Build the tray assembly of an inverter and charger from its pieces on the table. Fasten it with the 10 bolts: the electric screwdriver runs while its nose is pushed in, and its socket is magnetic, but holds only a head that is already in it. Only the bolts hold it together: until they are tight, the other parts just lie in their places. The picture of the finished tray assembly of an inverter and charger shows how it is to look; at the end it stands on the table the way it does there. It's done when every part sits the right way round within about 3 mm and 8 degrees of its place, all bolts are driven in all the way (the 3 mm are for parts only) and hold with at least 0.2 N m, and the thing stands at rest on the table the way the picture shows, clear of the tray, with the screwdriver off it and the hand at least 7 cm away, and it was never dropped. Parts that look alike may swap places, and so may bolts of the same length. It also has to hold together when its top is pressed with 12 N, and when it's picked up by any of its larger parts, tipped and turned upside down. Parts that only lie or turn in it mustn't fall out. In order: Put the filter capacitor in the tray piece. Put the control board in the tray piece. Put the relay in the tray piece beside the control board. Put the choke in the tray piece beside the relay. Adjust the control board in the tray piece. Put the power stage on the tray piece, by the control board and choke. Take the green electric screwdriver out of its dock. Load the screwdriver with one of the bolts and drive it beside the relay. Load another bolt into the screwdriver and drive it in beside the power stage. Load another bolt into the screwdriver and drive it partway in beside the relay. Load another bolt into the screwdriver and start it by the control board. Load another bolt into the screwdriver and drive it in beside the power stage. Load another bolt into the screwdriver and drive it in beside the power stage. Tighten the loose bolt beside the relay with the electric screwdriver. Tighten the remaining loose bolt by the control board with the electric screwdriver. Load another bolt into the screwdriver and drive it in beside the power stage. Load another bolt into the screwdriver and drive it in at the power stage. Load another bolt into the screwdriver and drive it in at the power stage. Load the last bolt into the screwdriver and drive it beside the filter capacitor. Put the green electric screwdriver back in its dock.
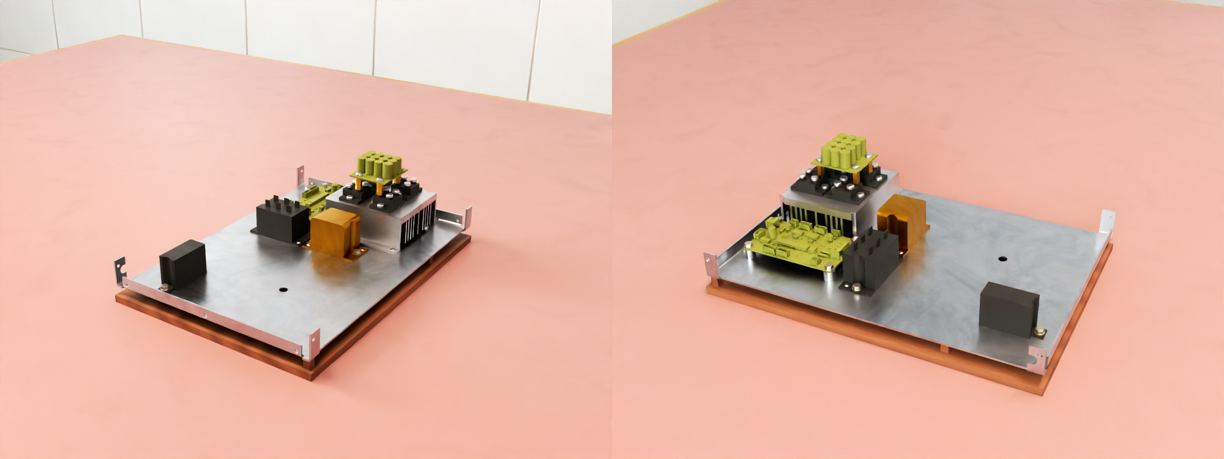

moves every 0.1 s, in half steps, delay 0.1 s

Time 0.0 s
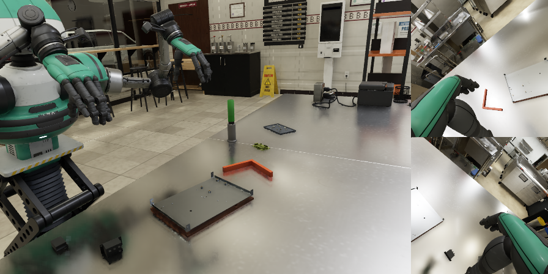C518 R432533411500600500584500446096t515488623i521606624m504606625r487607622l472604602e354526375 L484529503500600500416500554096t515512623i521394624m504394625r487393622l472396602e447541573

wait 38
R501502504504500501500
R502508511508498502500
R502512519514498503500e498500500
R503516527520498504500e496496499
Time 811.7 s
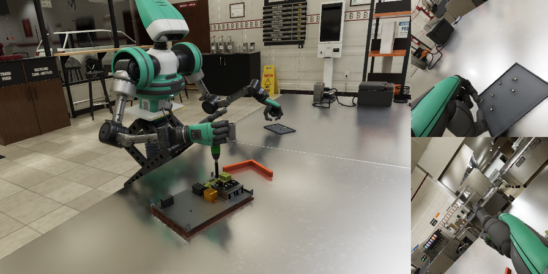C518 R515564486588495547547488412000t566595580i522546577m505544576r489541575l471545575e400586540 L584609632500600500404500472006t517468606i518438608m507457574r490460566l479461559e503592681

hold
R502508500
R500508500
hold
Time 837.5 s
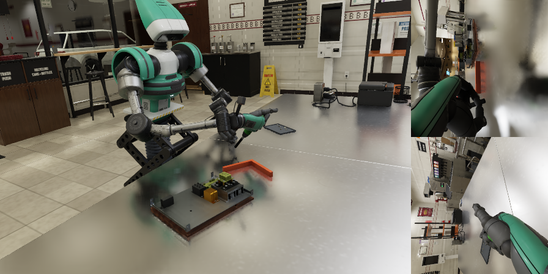C518 R552571547537479591584550478000t566595580i522546577m505544576r489541575l471545575e431577530 L524612548563568462547505588000t517461606i519449608m507455565r490458559l478459553e519583671

L488540487509516486500
L493524494504508493500
L498510500
L500504502500502500500
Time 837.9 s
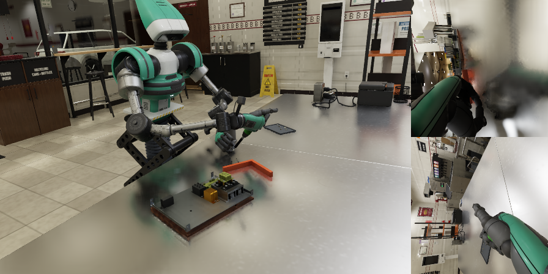C518 R552571547537479591584550478000t566595580i522546577m505544576r489541575l471545575e431577530 L523616547564566461552500586000t517461606i519449608m507455565r490458559l478459553e519583669

hold
R500498500
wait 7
R500500500
R498504500
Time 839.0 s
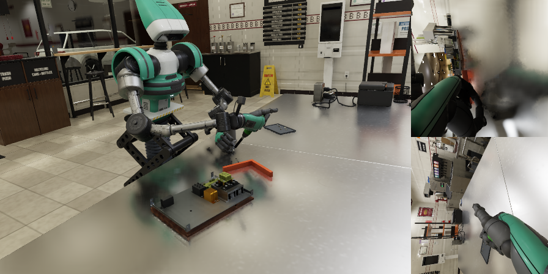C518 R552571546537479591584550478000t566595580i522546577m505544576r489541575l471545575e431577530 L523616547564566460552500585000t517461606i519449608m507455565r490458559l478459553e519582669

R498508502
R497508504
R497508504
R495506503 L500500502
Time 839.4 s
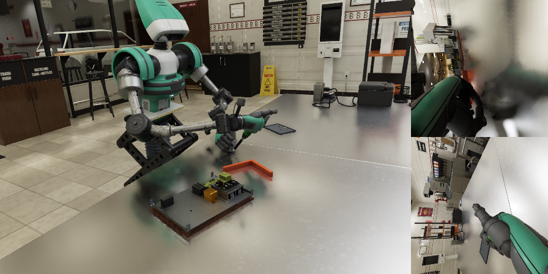C518 R551573547537479591584550478000t566595580i522546577m505544576r489541575l471545575e431578530 L523616547564566460552500585000t517461606i519449608m507455565r490458559l478459553e519582669

R495506503
R495508505
R493508507500498500500
R492508509
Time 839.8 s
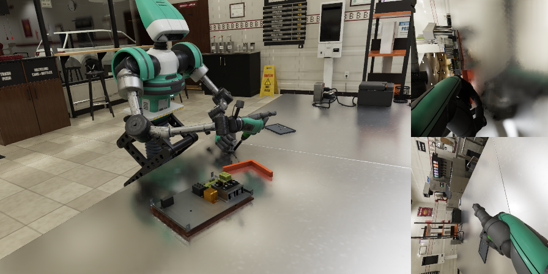C518 R550574548536479591584550478000t566595580i522546577m505544576r489541575l471545575e430579531 L523616547564566460552500585000t518461606i519449608m507455565r490458559l478459553e519582669

R492512511
R492514511
R493512507
R493508503
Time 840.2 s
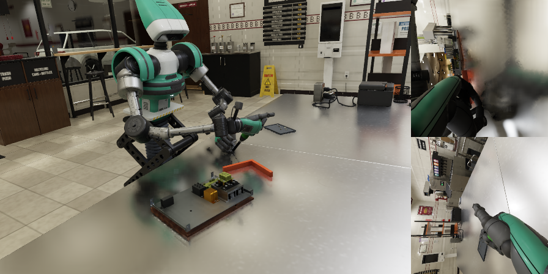C518 R549576549535480591584550478000t566595580i522546577m505544576r489541575l471545575e429579532 L523616548564566460552500585000t518462606i519449608m507455565r490458559l478459553e519582669

R496506501
R500506502
R502508502
hold
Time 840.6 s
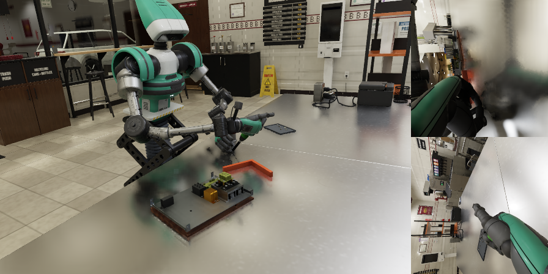C518 R549576549535480591584550479000t566595580i522546577m505544576r489541575l471545575e429579532 L523616548564566460552500585000t518461606i519449607m507455565r490458559l478459553e519582669

hold
R498506502
R497504504
hold
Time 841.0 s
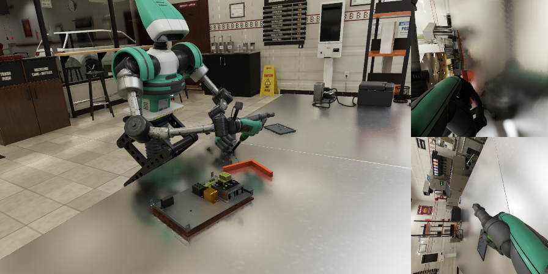C518 R549576549535480591584550479000t566595580i522546577m505544576r489541575l471545575e429579531 L523616548564566460552500585000t518461606i519449607m507455565r490458559l478459553e519582669

hold
hold
R498504498
R504498493
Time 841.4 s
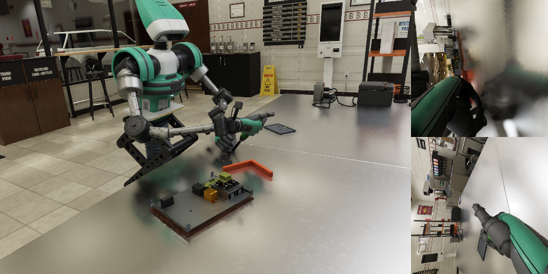C518 R549575549535480591584550479000t566595580i522546577m505544576r489541575l471545575e429579531 L523616548564566460552500585000t518461606i519449607m507455565r490458559l478459553e519582669

R506494489 Lt499498500
R508492489
R508486489
R508484491 Lt500498499
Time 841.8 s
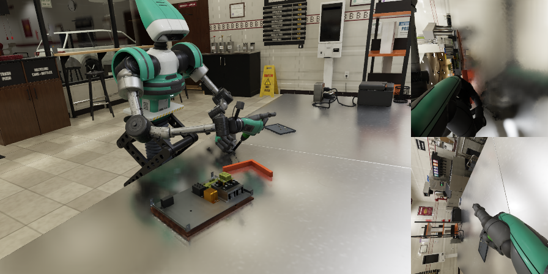C518 R551574547536479591584550479000t566595580i522546577m505544576r489541575l471545575e430578531 L523616547564566460552500585000t517462607i519449607m507455565r490458559l478459553e519582669

R507482493
R509482494498500502500 Lt501496498i500502499
R507486495
R504492499
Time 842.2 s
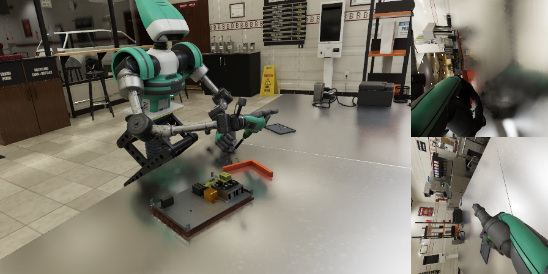C518 R553571546536479591584550478000t566595580i522546577m505544576r489541575l471545575e432577530 L523616547564566460552500585000t517460606i519450607m507455565r490458559l478459553e519582669

hold
hold
hold
hold
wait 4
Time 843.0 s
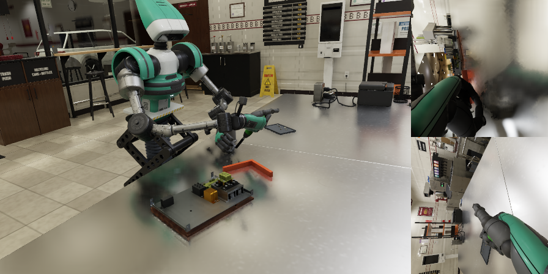C518 R553571546536479591584550478000t566595580i522546577m505544576r489541575l471545575e433577530 L523616547564566460552500585000t517460606i519450607m507455565r490458559l478459553e519582669

hold
hold
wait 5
L500500500
hold
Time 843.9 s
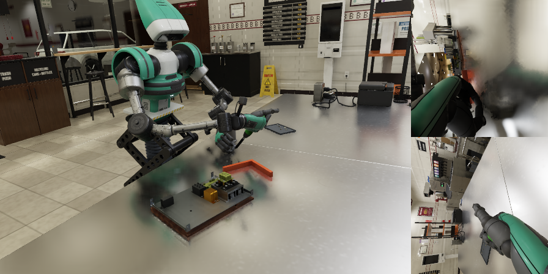C518 R553571546536479591584550478000t566595580i522546577m505544576r489541575l471545575e433577530 L523616547564566460552500585000t517460606i519450607m507455565r490458559l478459553e519582669

hold
hold
hold
hold
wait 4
